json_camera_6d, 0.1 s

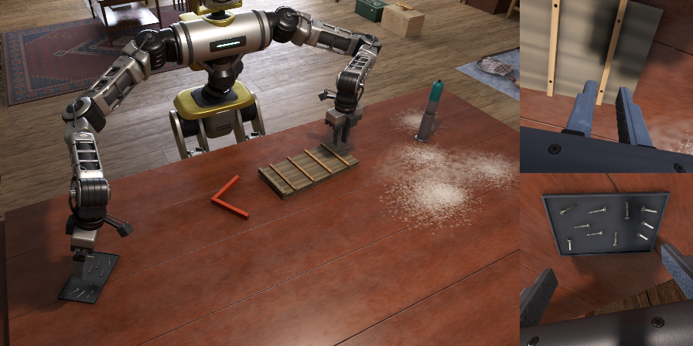R -423 194 997, -33 73 60, 6 65 -76, 110. L 261 -106 1336, 1 76 66, 84 -36 40, 22. Base. Camera 880, -1 -76 -65
{"right": {"position": [-0.423, 0.194, 0.997], "rotation": [0.942, 0.213, 0.259, 0.062, 0.650, -0.757], "gripper": 0.110}, "left": {"position": [0.261, -0.106, 1.336], "rotation": [-0.535, -0.549, 0.642, 0.845, -0.358, 0.398], "gripper": 0.022}, "base": [0.000, 0.000, 0.000]}

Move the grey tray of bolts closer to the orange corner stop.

{"right": {"position": [-0.423, 0.195, 0.997], "rotation": [0.942, 0.212, 0.260, 0.062, 0.650, -0.757], "gripper": 0.110}, "left": {"position": [0.262, -0.107, 1.336], "rotation": [-0.564, -0.536, 0.628, 0.825, -0.377, 0.420], "gripper": 0.022}, "base": [0.000, 0.000, 0.000]}
